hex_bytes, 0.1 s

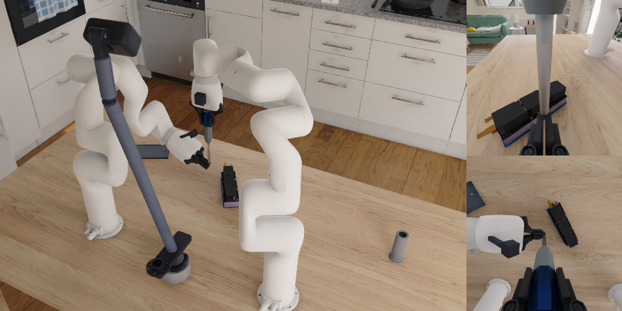R -92 922 1457, 0 100 0, 91 0 -41, 29. L -112 1125 1471, 78 38 -49, -53 0 -85, 2. Camera 1240, 0 60 80, 100 0 0

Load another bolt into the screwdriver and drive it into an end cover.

800800800800800800FFF800800800800800800FFF
